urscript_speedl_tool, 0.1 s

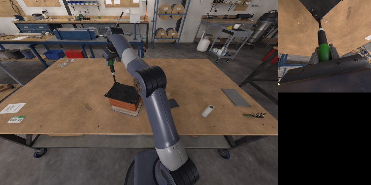R -207 325 619, -39 86 32, -64 0 -77, 35. Base. Head 0 45. Camera 698, 0 71 70, 100 0 0

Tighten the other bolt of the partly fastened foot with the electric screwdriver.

speedl(in_tool([0.000, -0.001, 0.009, 0.00, 0.00, 0.00]), a=5)
rq_move(254)
set_base([0.000, 0.000, 0.00])
set_head([0.00, 0.00])
